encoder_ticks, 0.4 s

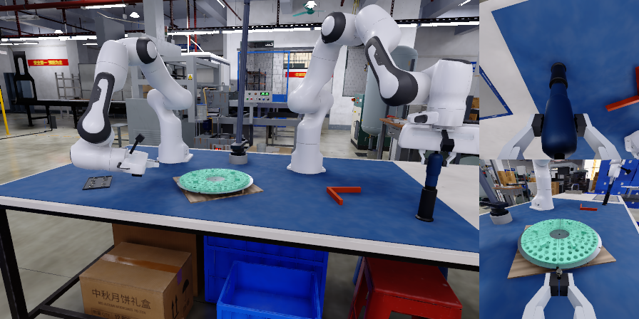R joints -9 38 6 117 55 92 23, 493 -209 104, -46 87 -17, 88 47 0, 2. L joints -48 17 10 120 -4 44 -47, 517 715 184, -1 0 -100, -21 -98 0, 37. Camera 1406 326 380, -95 -21 -24, -22 97 1
1945,2480,2113,3383,2677,3090,2307,2,1502,2236,2166,3415,1998,2548,1513,37

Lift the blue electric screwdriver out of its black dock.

1945,2480,2113,3383,2677,3090,2307,0,1501,2195,2168,3398,2011,2606,1504,27
